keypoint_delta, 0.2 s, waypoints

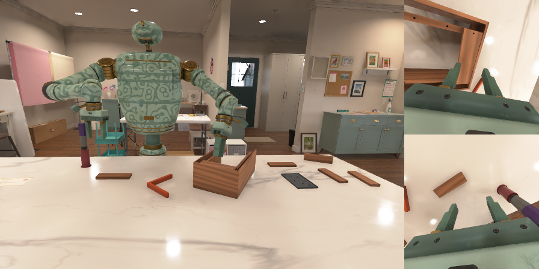R -482 230 913, 0 100 0, -97 0 24, 64. L 73 257 778, -14 95 -29, -42 -33 -85, 48. Base. Camera 417, 1 23 97, 100 -2 0

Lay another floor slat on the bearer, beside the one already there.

R497503499512500490491501505 L498495502501502501503501500
